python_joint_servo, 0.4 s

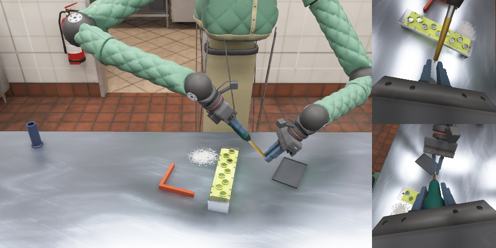R joints 68 48 -88 109 -84 45 -64, 698 -58 239, 0 67 -74, 91 31 27, 34. L joints 29 33 -46 102 70 -72 133, 701 53 119, 0 -62 -79, -100 0 0, 14. Torso joints 846. Base. Camera 1617 -223 877, -83 -1 -56, -1 100 0
right.servo_j([1.182, 0.833, -1.539, 1.907, -1.460, 0.789, -1.117])
right.gripper.move(0.034)
left.servo_j([0.509, 0.575, -0.796, 1.778, 1.229, -1.251, 2.314])
left.gripper.move(0.014)
torso.move(0.846)
base.move(0.000, 0.000, 0.000)

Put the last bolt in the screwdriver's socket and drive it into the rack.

right.servo_j([1.188, 0.839, -1.539, 1.912, -1.459, 0.799, -1.113])
right.gripper.move(0.000)
left.servo_j([0.507, 0.586, -0.789, 1.788, 1.237, -1.255, 2.313])
left.gripper.move(0.009)
